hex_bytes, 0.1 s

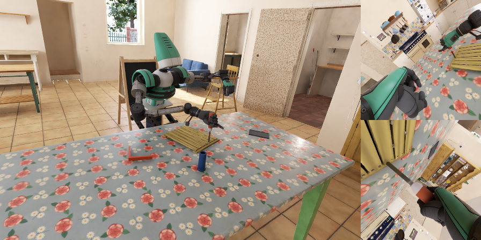R 252 502 1155, 46 13 -88, 86 20 48, 0, tips 33 78 95, 29 110 121, 5 34 71, -9 30 66, -21 29 65. L 388 415 1538, 6 96 -25, -21 26 94, 3, tips 18 -34 107, 18 -60 108, 6 -43 74, -10 -40 66, -21 -39 59. Base. Camera 1424, 2 38 92, 100 -6 0

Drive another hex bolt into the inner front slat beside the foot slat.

800800800800800800FFF800800800800800800800800800800800800800800800800800800800800800F8D800800800800800800800800800800800800800800800800800800
